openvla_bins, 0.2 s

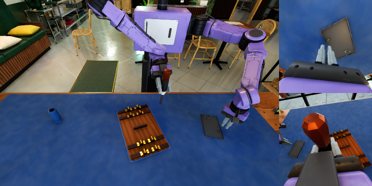R 120 -14 617, 13 96 -26, -98 10 -14, 35. L 461 169 686, 1 75 66, -67 -48 56, 10. Base. Camera 634, 2 -74 -68

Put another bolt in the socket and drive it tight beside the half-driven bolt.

128 128 128 128 128 128 71 124 125 130 128 91 99 27 128 128 128
